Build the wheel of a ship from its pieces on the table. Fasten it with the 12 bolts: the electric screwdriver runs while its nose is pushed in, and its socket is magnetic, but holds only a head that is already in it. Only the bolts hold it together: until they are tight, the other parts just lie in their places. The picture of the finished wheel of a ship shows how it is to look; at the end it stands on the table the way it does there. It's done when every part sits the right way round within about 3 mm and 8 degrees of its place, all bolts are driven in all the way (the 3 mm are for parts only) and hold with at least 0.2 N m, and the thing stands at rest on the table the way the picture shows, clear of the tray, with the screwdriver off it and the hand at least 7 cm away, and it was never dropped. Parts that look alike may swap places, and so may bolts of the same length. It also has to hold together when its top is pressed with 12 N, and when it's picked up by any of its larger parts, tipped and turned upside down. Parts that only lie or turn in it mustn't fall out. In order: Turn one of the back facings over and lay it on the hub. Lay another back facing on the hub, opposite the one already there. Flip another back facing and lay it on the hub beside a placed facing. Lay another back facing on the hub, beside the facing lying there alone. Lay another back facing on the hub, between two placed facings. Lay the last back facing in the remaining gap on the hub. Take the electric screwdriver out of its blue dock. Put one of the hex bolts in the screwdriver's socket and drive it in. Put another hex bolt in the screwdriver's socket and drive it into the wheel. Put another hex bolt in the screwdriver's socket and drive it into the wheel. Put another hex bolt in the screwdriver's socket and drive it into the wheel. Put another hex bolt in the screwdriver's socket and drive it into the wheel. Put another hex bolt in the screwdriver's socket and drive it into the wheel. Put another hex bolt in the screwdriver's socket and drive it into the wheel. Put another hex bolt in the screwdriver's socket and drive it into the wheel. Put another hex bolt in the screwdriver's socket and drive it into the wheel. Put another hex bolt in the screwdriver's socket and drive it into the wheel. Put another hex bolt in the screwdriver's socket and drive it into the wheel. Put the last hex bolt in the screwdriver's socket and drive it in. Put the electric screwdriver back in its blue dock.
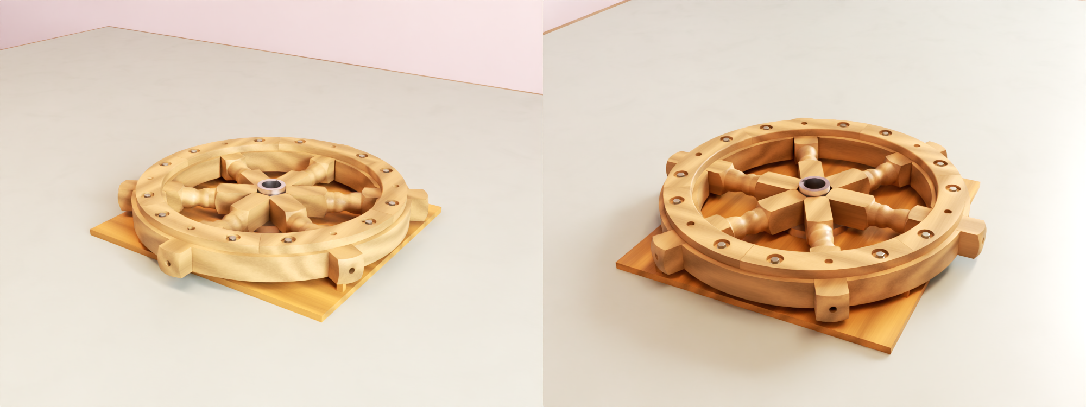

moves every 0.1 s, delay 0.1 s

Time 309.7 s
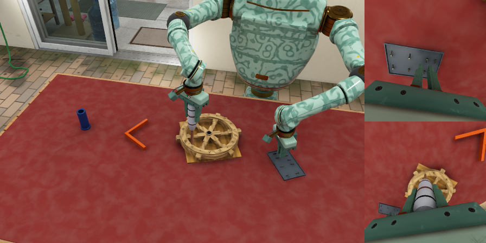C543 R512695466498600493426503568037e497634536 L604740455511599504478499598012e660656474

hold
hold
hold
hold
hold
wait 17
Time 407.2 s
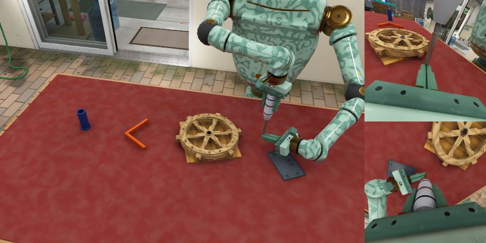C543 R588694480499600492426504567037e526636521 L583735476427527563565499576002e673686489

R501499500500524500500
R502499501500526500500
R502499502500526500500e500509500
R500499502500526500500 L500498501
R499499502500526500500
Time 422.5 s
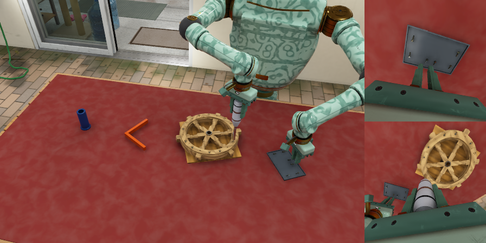C543 R556695473498600493427503568037e509635528 L617740448510599504467499594013e671658475

R500504501 L501508500500506500500
R500504501 L501509500500505500500
R500503501 L500507500500503500500
R501502501 L500505501500502500500
L500504501
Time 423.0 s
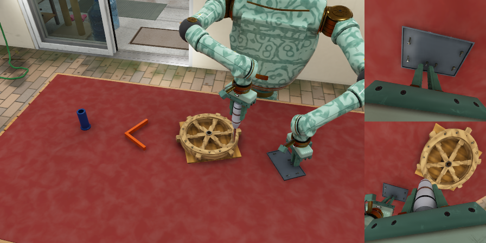C543 R555698473498600493427503568037e509637528 L617745447510599504475499597013e669660475

R501499502 L500503501
R500498503 L500502501
R499498502 L500501501
R498498499
R499498498 L501501501500500500487
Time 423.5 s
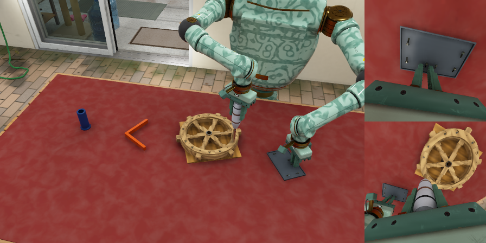C543 R555698473498600492427504568037e508637528 L617746447510599504475499597013e669661476

R502498498
R503498500
R502498502
R500498503
R497498503
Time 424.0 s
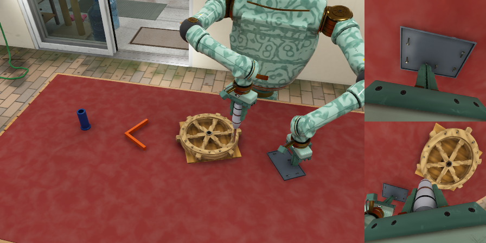C543 R556698473497600493427503568037e509637528 L617746447510599504475499597002e669661476

R497498501
R499499498
hold
R501499501
R501499502
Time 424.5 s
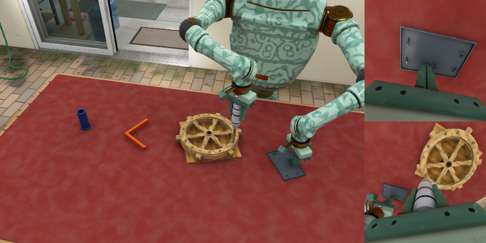C543 R555699472498600493427503568037e509637528 L617746447510599504475499597002e669661476

hold
hold
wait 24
L500500501
R500500500 L501498501
R500501500 L500494502500501501500
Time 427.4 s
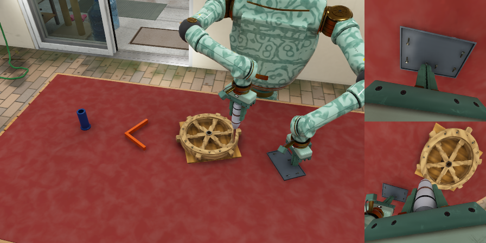C543 R555699473498600493427503568037e508637528 L617746447510599504475499597002e669661476

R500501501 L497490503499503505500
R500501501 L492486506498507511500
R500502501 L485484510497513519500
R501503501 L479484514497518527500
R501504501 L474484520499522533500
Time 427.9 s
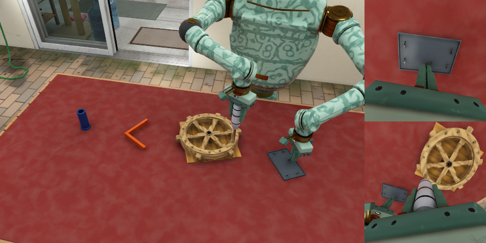C543 R555700473498600493427504568037e508638528 L614741450495600501486499599002e677659477

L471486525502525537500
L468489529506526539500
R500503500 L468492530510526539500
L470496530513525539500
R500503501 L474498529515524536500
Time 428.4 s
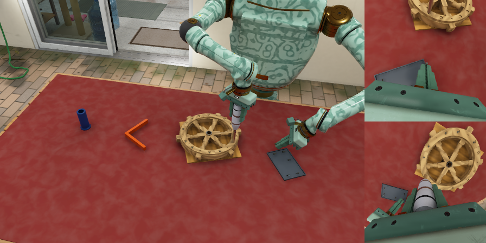C543 R556700473498600493427503568037e509638528 L596736463440577522531497595002e690669485

R501503501 L478500526516521531500
L483499521514517525500
L488500515511512517500
R500503500 L493500509507507509500
L497500505503503504500
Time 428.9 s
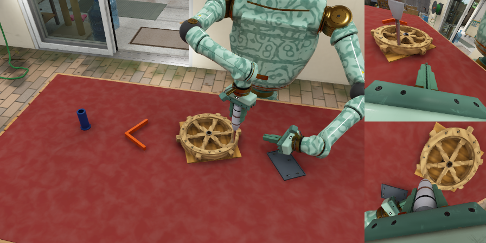C543 R556701473497600493426503568037e509638528 L584735475426532560563499578002e675684488

R500503501
L500500500
R500503501
hold
hold
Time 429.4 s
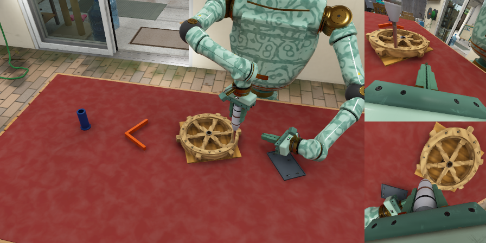C543 R556701473498600493426503568037e509638528 L583735476427527562565500576002e673686489

hold
R500503501
hold
R500504501
hold
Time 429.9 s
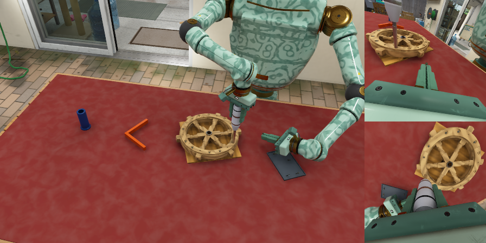C543 R555701473498600493427503568037e509638528 L583735476427527562565499576002e673686489

hold
hold
R500504501
hold
hold
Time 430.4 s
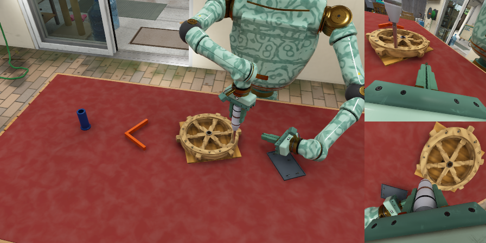C543 R555701473498600492426503568037e509638528 L583735476427527562565499576002e673686489

hold
hold
hold
R500504500
hold
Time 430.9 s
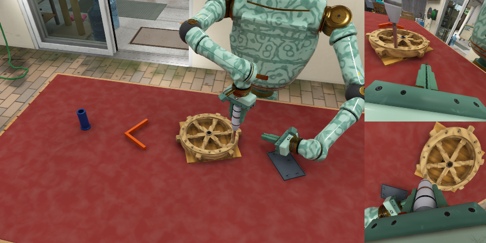C543 R555701473498600492426503568037e509639528 L583735476427527562565499576002e673686489

hold
hold
hold
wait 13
R500502501
R500501501500498500500
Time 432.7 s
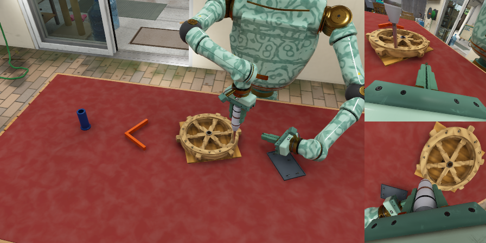C543 R555702473498600493426503568037e509639528 L583735476427527562565500576002e673686489

R500498500500497500500
R500494501500497500500
R500493501500498500500
hold
hold
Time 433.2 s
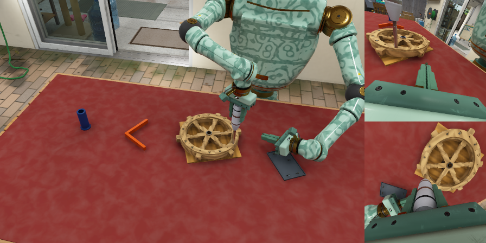C543 R555700473498600493424503565037e508638528 L583735476427527562565499576002e673686489

hold
hold
hold
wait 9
R501495501
R502492501
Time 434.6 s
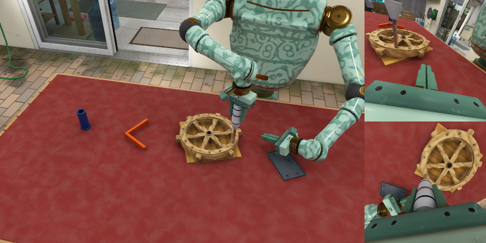C543 R555700473498600493424503565037e509637528 L583735476427527562565499576002e673686489

R507489503
R514488505
R524487509500501500500e509498496
R533487511
R540489514500501500500
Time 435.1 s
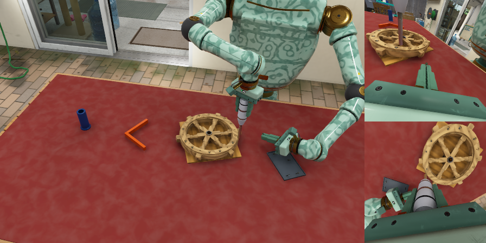C543 R563694475498600493424503565037e511635527 L583735476427527562565500576002e673685489

R543492514500502500500
R540492513
R534492512500501499500
R524494509
R515496506
